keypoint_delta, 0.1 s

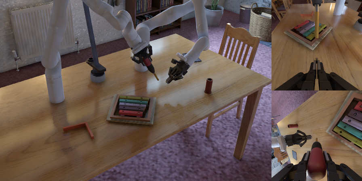R 74 851 1602, 44 86 23, -81 50 -31, 35. L 225 1026 1683, -68 64 -36, -47 0 88, 2. Camera 1126, 1 55 84, 100 -2 0

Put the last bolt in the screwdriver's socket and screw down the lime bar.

R500499500472517489528483511 L477505486500495493495495501
